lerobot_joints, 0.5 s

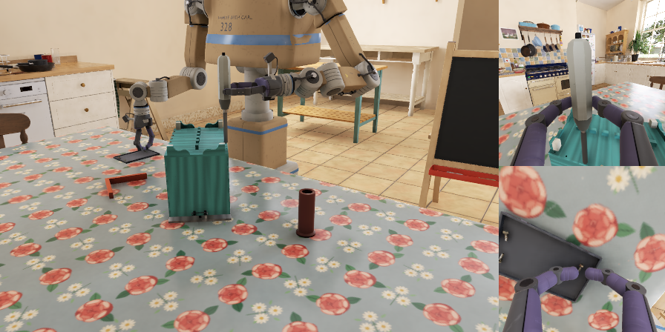R joints 5 0 -5 86 52 -91 114, 322 -316 11, 0 0 -100, -94 -33 0, 8, tips 0 -13 130, 0 12 130. L joints -7 33 6 109 -27 3 126, 488 289 326, 87 -49 -2, -49 -87 0, 23, tips 0 20 145, 0 -19 146. Torso joints 605. Base. Camera 1268 1015 494, -72 -61 -33, -64 77 -1
{"right_j1.pos": 5.3, "right_j2.pos": 0.3, "right_j3.pos": -4.5, "right_j4.pos": 85.7, "right_j5.pos": 51.7, "right_j6.pos": -91.3, "right_j7.pos": 113.7, "right_grip.pos": 6, "right_thumb_x.pos": 0.0, "right_thumb_y.pos": -12.9, "right_thumb_z.pos": 130.2, "right_index_x.pos": 0.0, "right_index_y.pos": 11.9, "right_index_z.pos": 130.4, "left_j1.pos": -6.6, "left_j2.pos": 32.7, "left_j3.pos": 6.3, "left_j4.pos": 109.4, "left_j5.pos": -27.4, "left_j6.pos": 2.6, "left_j7.pos": 125.9, "left_grip.pos": 18, "left_thumb_x.pos": 0.0, "left_thumb_y.pos": 20.3, "left_thumb_z.pos": 145.3, "left_index_x.pos": 0.0, "left_index_y.pos": -19.4, "left_index_z.pos": 146.2, "t1.pos": 605.2, "forward.pos": 0.0, "left.pos": 0.0, "turn_left.pos": 0.0}

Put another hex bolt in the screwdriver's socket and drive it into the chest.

{"right_j1.pos": 5.3, "right_j2.pos": 0.4, "right_j3.pos": -4.6, "right_j4.pos": 85.8, "right_j5.pos": 51.7, "right_j6.pos": -91.4, "right_j7.pos": 113.7, "right_grip.pos": 7, "right_thumb_x.pos": 0.0, "right_thumb_y.pos": -13.1, "right_thumb_z.pos": 130.1, "right_index_x.pos": 0.0, "right_index_y.pos": 12.0, "right_index_z.pos": 130.4, "left_j1.pos": -6.9, "left_j2.pos": 32.6, "left_j3.pos": 6.1, "left_j4.pos": 109.0, "left_j5.pos": -27.5, "left_j6.pos": 2.6, "left_j7.pos": 125.7, "left_grip.pos": 7, "left_thumb_x.pos": 0.0, "left_thumb_y.pos": -5.1, "left_thumb_z.pos": 134.0, "left_index_x.pos": 0.0, "left_index_y.pos": 20.2, "left_index_z.pos": 123.3, "t1.pos": 605.0, "forward.pos": 0.0, "left.pos": 0.0, "turn_left.pos": 0.0}
